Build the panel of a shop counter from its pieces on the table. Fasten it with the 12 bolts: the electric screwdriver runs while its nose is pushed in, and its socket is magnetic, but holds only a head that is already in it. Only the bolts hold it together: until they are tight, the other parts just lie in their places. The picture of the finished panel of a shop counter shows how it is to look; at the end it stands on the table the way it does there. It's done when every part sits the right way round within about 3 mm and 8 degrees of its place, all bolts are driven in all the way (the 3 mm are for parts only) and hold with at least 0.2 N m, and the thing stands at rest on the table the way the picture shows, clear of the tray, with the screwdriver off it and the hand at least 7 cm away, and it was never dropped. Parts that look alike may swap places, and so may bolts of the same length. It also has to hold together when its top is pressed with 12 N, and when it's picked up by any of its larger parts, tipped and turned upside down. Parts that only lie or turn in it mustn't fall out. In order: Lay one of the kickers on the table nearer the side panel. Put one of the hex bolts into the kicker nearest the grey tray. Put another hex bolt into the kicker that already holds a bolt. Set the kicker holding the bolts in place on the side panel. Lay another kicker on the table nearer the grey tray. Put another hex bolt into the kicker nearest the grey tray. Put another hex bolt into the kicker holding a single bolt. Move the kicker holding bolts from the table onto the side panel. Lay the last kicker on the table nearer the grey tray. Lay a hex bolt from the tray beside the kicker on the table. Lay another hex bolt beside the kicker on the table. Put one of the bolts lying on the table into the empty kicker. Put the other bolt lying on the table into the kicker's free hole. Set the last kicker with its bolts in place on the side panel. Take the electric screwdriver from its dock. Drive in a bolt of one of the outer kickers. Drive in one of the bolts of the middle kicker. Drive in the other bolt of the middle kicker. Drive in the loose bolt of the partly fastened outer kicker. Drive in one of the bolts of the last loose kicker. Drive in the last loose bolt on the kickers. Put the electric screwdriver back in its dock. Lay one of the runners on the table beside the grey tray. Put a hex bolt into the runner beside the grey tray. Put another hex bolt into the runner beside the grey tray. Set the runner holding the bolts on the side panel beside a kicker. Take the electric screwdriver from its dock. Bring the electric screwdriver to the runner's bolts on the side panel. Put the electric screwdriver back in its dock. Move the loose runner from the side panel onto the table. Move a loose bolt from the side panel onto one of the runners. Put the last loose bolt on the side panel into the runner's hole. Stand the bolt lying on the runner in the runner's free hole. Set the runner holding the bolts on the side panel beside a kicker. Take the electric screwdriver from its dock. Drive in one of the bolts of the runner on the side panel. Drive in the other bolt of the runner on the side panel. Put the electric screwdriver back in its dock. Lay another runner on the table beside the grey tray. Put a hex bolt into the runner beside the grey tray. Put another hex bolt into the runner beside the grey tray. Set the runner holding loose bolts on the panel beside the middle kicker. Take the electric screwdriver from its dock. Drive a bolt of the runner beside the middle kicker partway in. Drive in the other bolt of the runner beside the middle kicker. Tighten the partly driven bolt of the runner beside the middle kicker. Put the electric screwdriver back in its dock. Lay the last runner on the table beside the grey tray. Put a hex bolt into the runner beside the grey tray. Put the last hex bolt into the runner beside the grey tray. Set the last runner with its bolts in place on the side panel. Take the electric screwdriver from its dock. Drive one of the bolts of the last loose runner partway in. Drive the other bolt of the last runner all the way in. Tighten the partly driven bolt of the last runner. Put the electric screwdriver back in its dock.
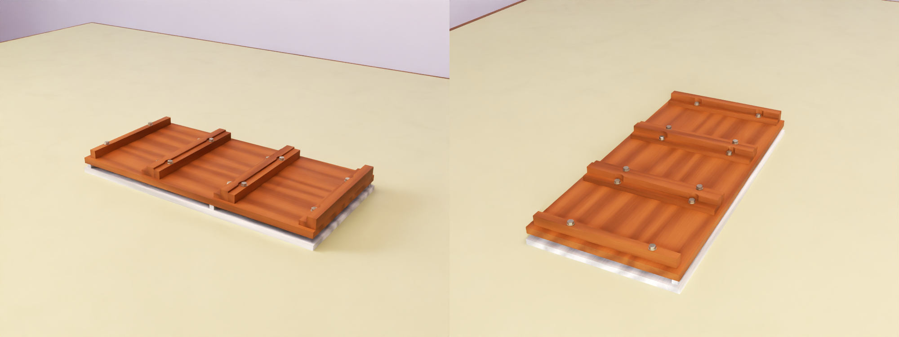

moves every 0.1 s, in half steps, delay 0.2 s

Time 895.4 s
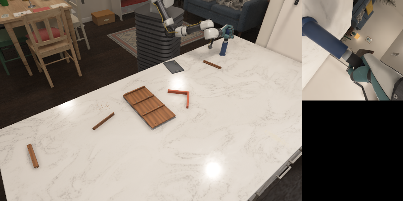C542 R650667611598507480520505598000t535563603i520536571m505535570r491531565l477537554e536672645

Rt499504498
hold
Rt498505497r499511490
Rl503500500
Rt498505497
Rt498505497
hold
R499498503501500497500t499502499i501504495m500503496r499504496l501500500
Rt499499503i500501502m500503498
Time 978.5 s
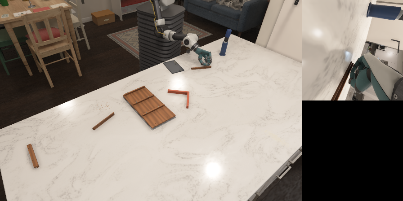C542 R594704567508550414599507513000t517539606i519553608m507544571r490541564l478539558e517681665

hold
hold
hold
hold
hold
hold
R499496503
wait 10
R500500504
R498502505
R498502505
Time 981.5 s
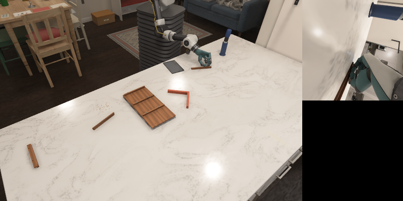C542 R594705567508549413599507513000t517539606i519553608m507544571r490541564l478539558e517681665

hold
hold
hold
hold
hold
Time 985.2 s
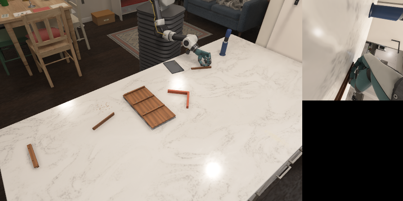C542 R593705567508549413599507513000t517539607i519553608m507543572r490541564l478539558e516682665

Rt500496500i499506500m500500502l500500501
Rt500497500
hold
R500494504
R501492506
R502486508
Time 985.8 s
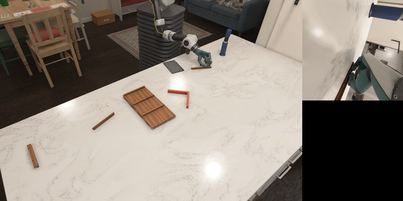C542 R593705567508549413599507513001t517535606i518559608m507543574r490541566l478539559e516682665

R501480511
R495472513502500499500
R486468513505502497500i500499500
R474466510512506497500
R461474507518510496500
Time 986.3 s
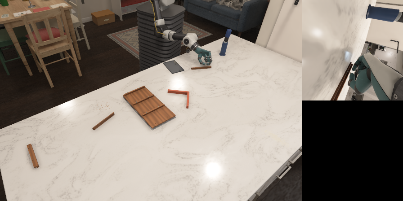C542 R593702569508550414599506513001t517535606i518559608m507543574r490541566l478539559e515682666

R451484503526514494500t500501500
R444492502530518493500
R441494501534518493500
R442496503534518493500
R441496501534518493500
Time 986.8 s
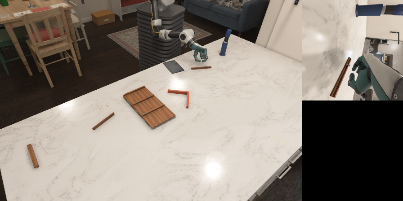C542 R582699570502566425600500503001t517535606i518558608m507543574r490541566l478539559e504681661

R439498502534520493500
R438496500534520493500
R439494502534518493500
R437494503534518493500
R435496502534518493500
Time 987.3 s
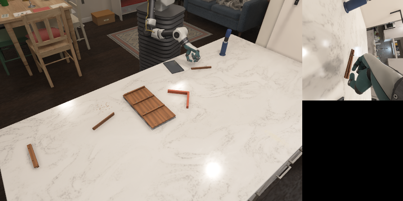C542 R567699571496585447599495486000t517536606i518558608m507543574r490541566l478539559e489675652

R435498502534520493500
R435502502534518493500
R437500503532518492500
R435498502533518491500
R439498502532518492500
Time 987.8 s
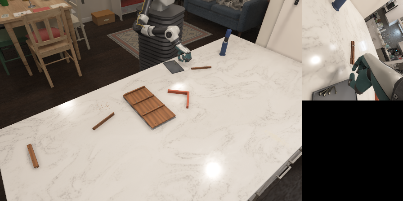C542 R551701572496596474595496469000t517536606i518558608m507543574r490541566l478539559e470660644

R447498500528516494500
R462498500521512497500
R474496501514508498500
R487496501508504498500
hold
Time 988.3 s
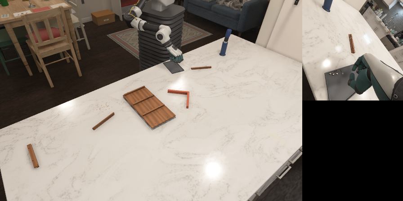C542 R538701572499600498590500456000t517536606i518558608m507543574r490541566l478539559e459644638

R499496503
hold
hold
hold
hold
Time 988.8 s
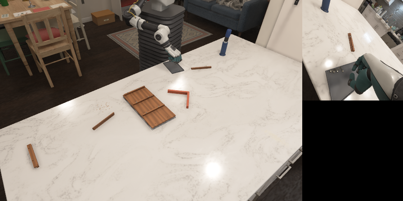C542 R537701572499600500590501456000t517536606i518558608m507543574r490541566l478539559e458643638

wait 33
R501498506
R502502510499504498500
R506508517498508496500
R512516525497514495500
R514522531497516495500
R512524530497516495500
R507522521498512496500
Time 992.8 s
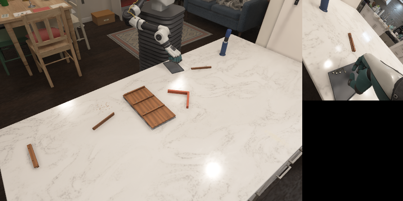C542 R539705576502600498586497449000t517536606i518558608m507543574r490541566l478539559e456646641

R503518512
R501512506
R501506502
hold
hold
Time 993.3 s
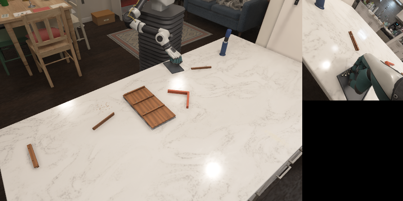C542 R540709579504600497583496444000t517536606i518558608m507543574r490541566l478539559e457651645

Ri500501501
Rt500504500i500496501
hold
Ri501495500
Rt500503500i501495499
Rt500503500
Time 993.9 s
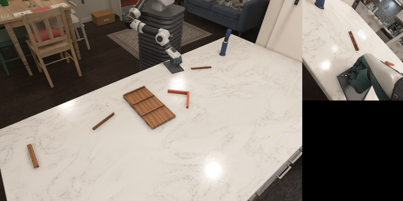C542 R541709579504600497583495444000t517539606i519556608m507543574r490541566l478539559e457651645

Rt500504500
Rt500501499m500500499r500500499
Rt500501498i500497498m500500497r500500497l501500497
hold
Rt501503499i501496498m500500497r500500497
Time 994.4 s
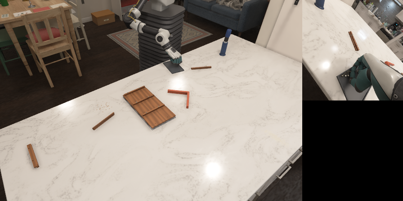C542 R541709579504600497583495444000t517540606i519553608m507544573r490541565l479539559e457651645

Rt501503499m500500497r500500497l500500498
Rm500500497l500500498
Rm500500497r500501498
Rm500500497r500501498l500501498
hold
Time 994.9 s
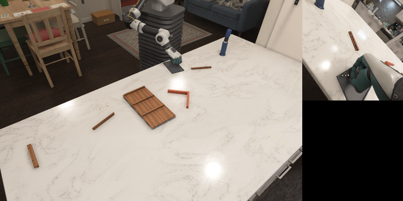C542 R540709579504600497583495444000t518540606i519553608m507544569r490540561l479539555e457651645

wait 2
Rt500502499
R499500503m500500501
R499496503t500501500i500497499r499500501l500500501
R502488504i500498499m500500502r500500502l500500502
R505480502498498501500m500500502
R517472499495492503500m499500503r500500502l501499502
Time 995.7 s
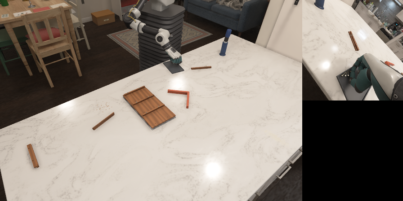C542 R540709579504600497583495444000t518540606i519553608m507544567r490541560l478540554e457651644

R531470495491488504500
R549476491487480506500t500501500m500500502r500499502
R562482487485474509500l500500501
R570486485481470511500m500500501
R574486483478470510500m500500501l500500501
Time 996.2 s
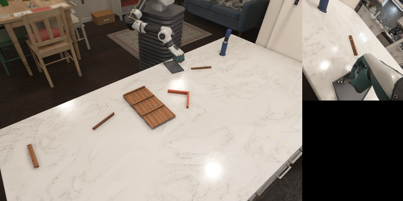C542 R549703576501599490589495456000t518540607i519553608m507543571r490540563l479539557e467659644

R576486484478468510500r500500501
R576486487478468510500t500500499
R575486490478468510500
R570486489478468510500
R571488487478468510500t500501500
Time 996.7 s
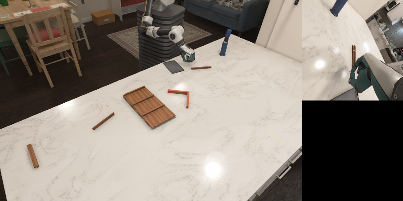C542 R565701572497596474598497479000t518540606i519553608m507543571r490540564l479539558e493670646

R572490484478468510500m500500501
R568492486480470509500
R560490487482474508500
R544492491487482506500
R529494495491488504500i500499499
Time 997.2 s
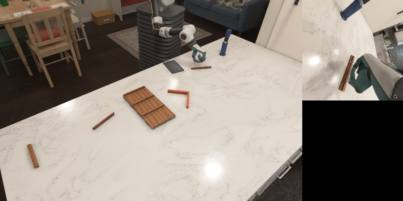C542 R583699567499590457600504506000t518540606i519552608m507543572r490540564l479539558e515669646

R515496500
hold
hold
hold
hold
